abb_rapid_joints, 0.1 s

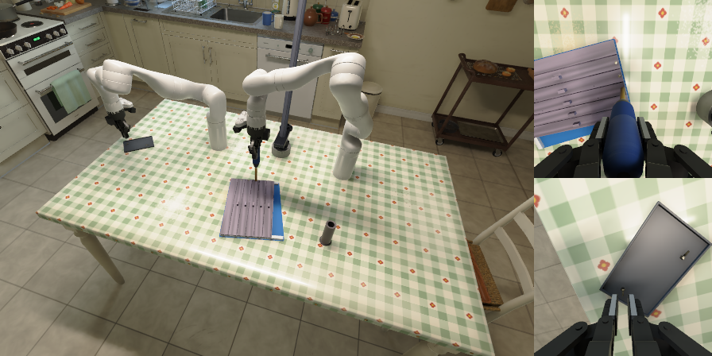R joints -32 61 75 101 -63 72 -73, 209 -782 830, 0 0 -100, 29 96 0, 11. L joints 22 42 -69 98 42 71 -11, 258 -55 950, 0 1 -100, -100 0 0, 33. Camera 1116 223 1705, -68 -18 -71, -29 96 4
T_ROB_R: MoveAbsJ [-31.7,61.1,74.7,100.6,-62.8,71.6,-73.2], vmax, fine, tool0;
T_ROB_R: g_MoveTo 11.0;
T_ROB_L: MoveAbsJ [22.1,42.3,-69.0,97.6,41.7,70.6,-11.4], vmax, fine, tool0;
T_ROB_L: g_MoveTo 32.8;

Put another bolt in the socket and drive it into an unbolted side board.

T_ROB_R: MoveAbsJ [-31.9,61.5,74.2,100.7,-63.3,71.1,-72.9], vmax, fine, tool0;
T_ROB_L: MoveAbsJ [22.0,42.2,-68.8,97.8,41.6,70.3,-11.9], vmax, fine, tool0;
T_ROB_L: g_MoveTo 0.4;
